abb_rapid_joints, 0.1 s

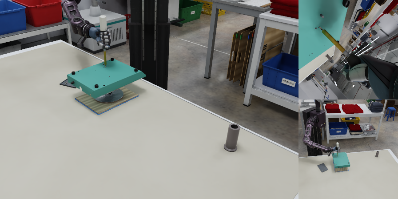R joints 41 56 -61 84 -15 30 -21, 580 -182 259, 95 31 -7, -32 94 -15, 0, tips 30 54 86, 17 31 58, 5 29 58, -7 26 55, -18 25 54. Torso joints 772. Base. Camera 1779 8 705, -86 0 -51, -1 100 1
MoveAbsJ [40.7,55.9,-61.0,84.3,-15.0,30.3,-20.8], vmax, fine, tool0;
g_MoveTo 0.0;
Set_thumb [29.7,53.6,86.2];
Set_index [16.8,30.6,58.5];
Set_middle [4.7,29.3,58.3];
Set_ring [-7.4,25.7,55.0];
Set_little [-17.9,24.7,53.5];
Set_torso [771.7];
Set_base [0.0,0.0,0.0];

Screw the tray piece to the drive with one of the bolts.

MoveAbsJ [41.0,55.8,-61.2,83.8,-15.1,30.5,-20.4], vmax, fine, tool0;
Set_thumb [28.8,56.2,85.3];
Set_index [17.0,37.5,47.4];
Set_middle [3.7,39.3,47.3];
Set_ring [-8.6,36.7,43.1];
Set_little [-18.8,34.5,38.0];
Set_base [0.0,-0.1,0.0];
